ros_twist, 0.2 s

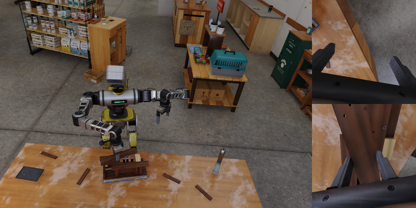R 530 -51 207, 0 0 -100, -96 -28 0, 46. L 299 301 300, 0 1 -100, -65 76 1, 110. Base. Camera 1526 -77 1346, -79 20 -58, 20 98 8

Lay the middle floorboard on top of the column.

right_twist: {linear: {x: -0.016, y: 0.190, z: -0.027}, angular: {x: -0.02, y: 0.00, z: -0.85}}
right_gripper: {position: 0.036}
left_twist: {linear: {x: 0.000, y: 0.000, z: 0.000}, angular: {x: 0.00, y: 0.00, z: 0.00}}
left_gripper: {position: 0.110}
cmd_vel: {linear: {x: 0.000, y: 0.000}, angular: {z: 0.00}}
